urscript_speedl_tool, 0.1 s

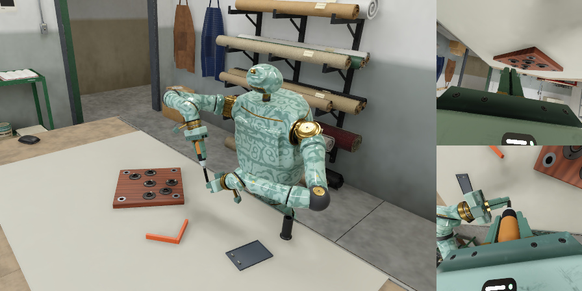R -48 632 1270, 26 91 -31, -60 41 69, 31. L -8 750 1220, -55 54 64, -76 0 -65, 3. Base. Camera 863, 2 42 91, 100 -4 0

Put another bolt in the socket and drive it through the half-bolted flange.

speedl(in_tool([0.001, 0.000, 0.010, 0.00, 0.00, 0.00]), a=5) # right
rq_move(254) # right
speedl(in_tool([0.000, 0.000, 0.000, 0.00, 0.00, 0.00]), a=5) # left
rq_move(254) # left
set_base([0.000, 0.000, 0.00])
